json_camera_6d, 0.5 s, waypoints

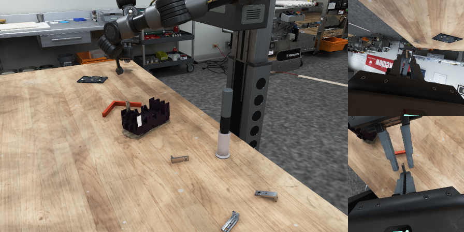R -218 -265 1348, -6 100 -3, -99 -6 10, 4. L -222 -262 1313, 10 3 99, -99 -6 11, 24. Base. Camera 540, -1 -90 -44
{"right": {"position": [-0.218, -0.265, 1.348], "rotation": [-0.094, -0.033, -0.995, -0.994, -0.058, 0.096], "gripper": 0.004}, "left": {"position": [-0.222, -0.262, 1.313], "rotation": [-0.064, 0.998, -0.022, -0.992, -0.061, 0.106], "gripper": 0.024}, "base": [0.000, 0.000, 0.000]}

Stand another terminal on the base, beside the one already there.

{"right": {"position": [-0.218, -0.265, 1.348], "rotation": [-0.094, -0.033, -0.995, -0.994, -0.059, 0.096], "gripper": 0.000}, "left": {"position": [-0.221, -0.261, 1.318], "rotation": [-0.063, 0.998, -0.022, -0.993, -0.061, 0.105], "gripper": 0.000}, "base": [0.000, 0.000, 0.000]}
